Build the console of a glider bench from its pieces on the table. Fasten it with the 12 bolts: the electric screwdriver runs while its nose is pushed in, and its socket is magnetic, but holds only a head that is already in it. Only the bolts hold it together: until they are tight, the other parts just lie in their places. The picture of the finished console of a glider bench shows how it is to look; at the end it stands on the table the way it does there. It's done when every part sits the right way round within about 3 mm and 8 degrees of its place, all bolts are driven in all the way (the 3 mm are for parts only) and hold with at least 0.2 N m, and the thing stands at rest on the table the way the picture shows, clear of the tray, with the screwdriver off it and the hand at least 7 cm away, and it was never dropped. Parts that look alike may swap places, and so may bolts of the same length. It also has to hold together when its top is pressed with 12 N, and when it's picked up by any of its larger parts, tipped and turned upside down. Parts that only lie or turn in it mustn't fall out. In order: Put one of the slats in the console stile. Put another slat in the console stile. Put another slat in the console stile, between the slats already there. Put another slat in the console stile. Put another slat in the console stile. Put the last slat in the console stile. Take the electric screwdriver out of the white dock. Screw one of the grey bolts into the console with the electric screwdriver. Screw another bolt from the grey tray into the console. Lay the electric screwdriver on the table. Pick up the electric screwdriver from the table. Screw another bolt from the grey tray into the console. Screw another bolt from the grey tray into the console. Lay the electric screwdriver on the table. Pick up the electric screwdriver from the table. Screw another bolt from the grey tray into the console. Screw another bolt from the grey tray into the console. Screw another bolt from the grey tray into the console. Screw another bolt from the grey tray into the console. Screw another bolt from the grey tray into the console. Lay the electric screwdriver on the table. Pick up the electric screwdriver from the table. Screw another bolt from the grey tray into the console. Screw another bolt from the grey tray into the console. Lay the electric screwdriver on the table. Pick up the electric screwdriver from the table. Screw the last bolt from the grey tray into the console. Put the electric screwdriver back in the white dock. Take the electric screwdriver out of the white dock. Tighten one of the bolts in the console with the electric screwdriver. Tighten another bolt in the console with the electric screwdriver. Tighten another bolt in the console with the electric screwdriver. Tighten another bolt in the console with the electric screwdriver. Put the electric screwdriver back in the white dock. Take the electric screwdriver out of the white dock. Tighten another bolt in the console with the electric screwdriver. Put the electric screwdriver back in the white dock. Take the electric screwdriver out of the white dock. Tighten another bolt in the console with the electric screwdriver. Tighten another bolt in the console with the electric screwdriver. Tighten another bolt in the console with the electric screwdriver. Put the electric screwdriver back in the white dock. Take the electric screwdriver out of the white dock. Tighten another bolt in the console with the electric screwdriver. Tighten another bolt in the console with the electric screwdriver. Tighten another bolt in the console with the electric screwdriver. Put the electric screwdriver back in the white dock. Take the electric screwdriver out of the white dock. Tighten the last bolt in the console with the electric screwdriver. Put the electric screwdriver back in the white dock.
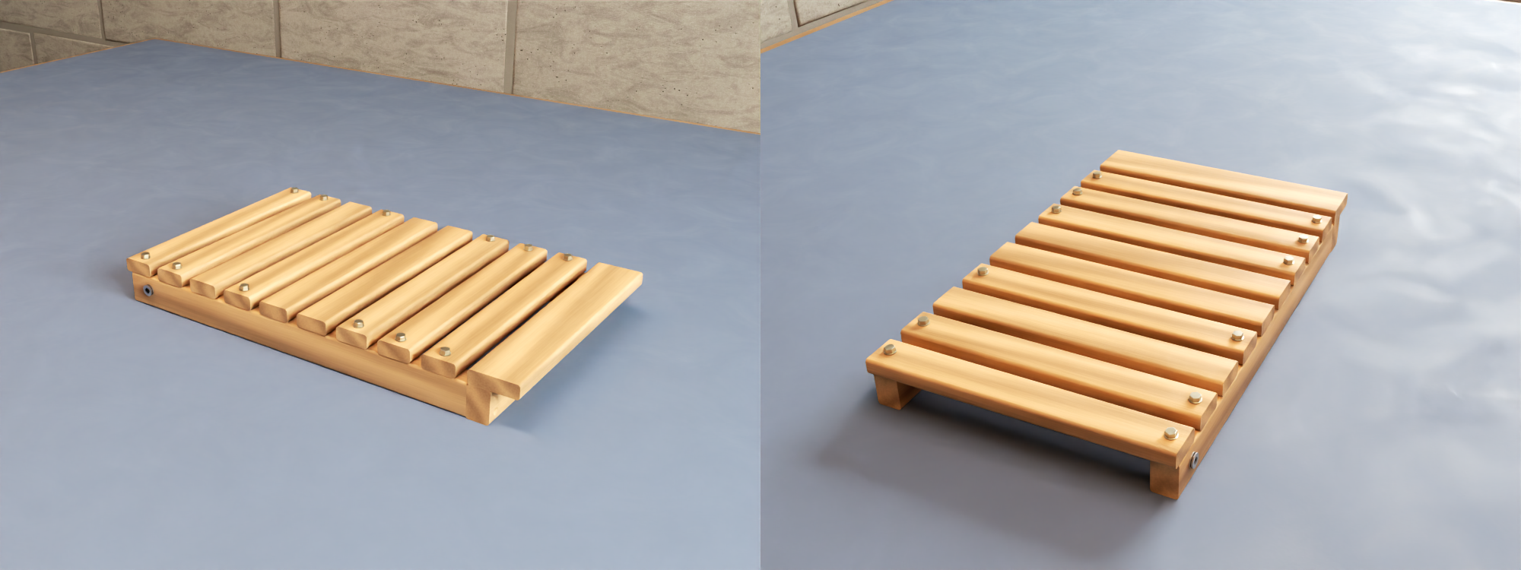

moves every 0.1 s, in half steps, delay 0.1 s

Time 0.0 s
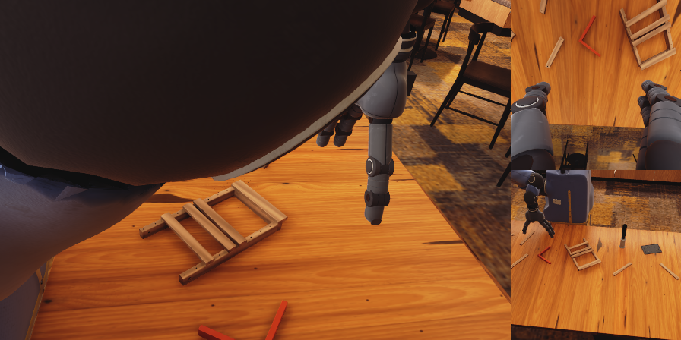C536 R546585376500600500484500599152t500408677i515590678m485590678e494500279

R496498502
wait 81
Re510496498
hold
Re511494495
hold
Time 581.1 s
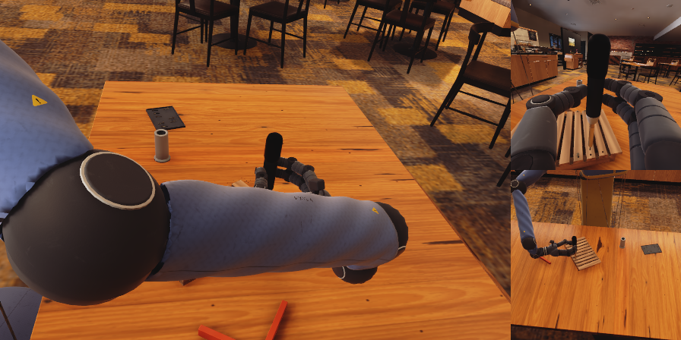C536 R523626425451499587587500549023t500476676i515521677m485521678e473557313

R499508503
R496506502
R496500500
hold
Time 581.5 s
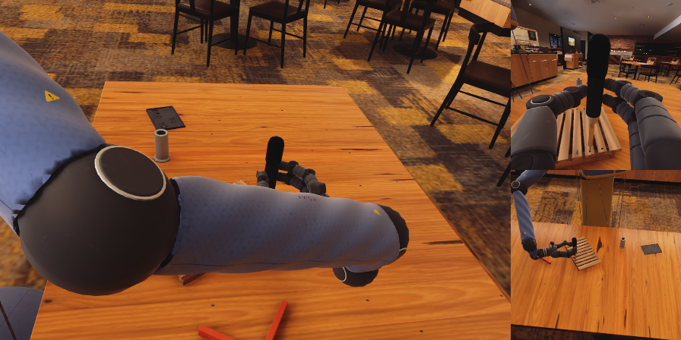C536 R524628425451499587587500549023t500476676i515521677m485521678e474557314

hold
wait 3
R494498502
R494500502
R496502502
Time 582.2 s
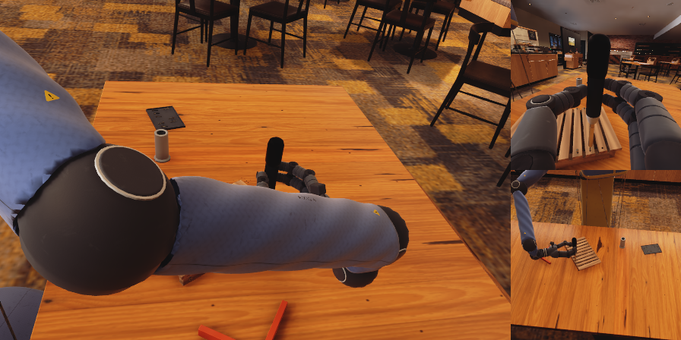C536 R524628425451500587587500549023t500476676i515521677m485521678e474557314

R496502502
hold
hold
hold
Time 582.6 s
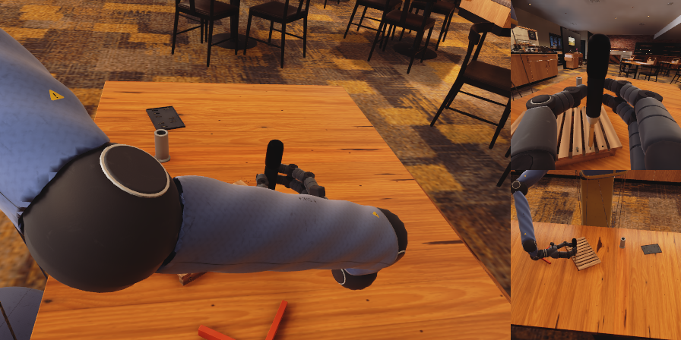C536 R524629425451500587587500549023t500476676i515521677m485521678e475557315

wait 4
R494500502
R494504502
R496504502
R494504502
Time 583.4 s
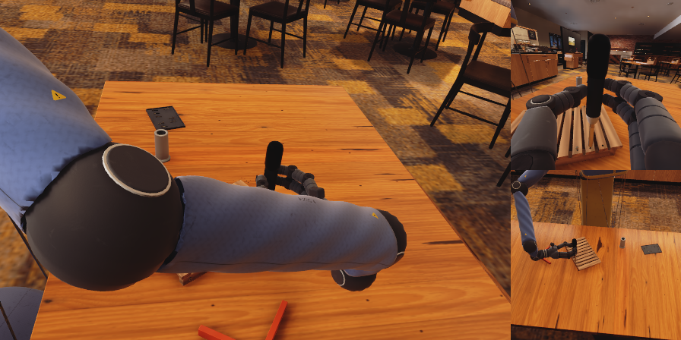C536 R524631425451499587587500549023t500476676i515521677m485521678e475558316

hold
hold
R496496500
hold
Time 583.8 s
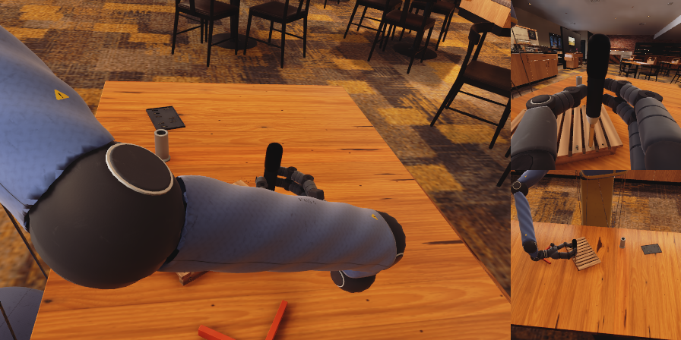C536 R524631425451499587587500549023t500476676i515521677m485521678e475558316

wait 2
R497496503
R502496506
R504496505
hold
